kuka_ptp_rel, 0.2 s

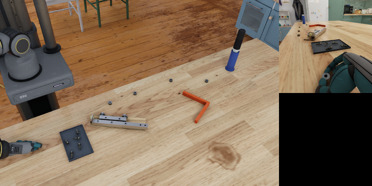R joints 61 70 44 84 4 70 -66, 412 -59 0, -54 45 -71, 64 77 0, 5, tips 15 27 90, 15 52 91, 5 38 54. Torso joints 480. Base. Camera 1115 5 846, -62 36 -70, 49 87 1

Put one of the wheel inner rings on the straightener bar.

PTP_REL {A1 0.14, A2 -3.12, A3 0.96, A4 2.31, A5 0.40, A6 -2.26, A7 1.18}
GRIP(0.0)
SET_index({index_x 0.8, index_y -0.9, index_z -0.2})
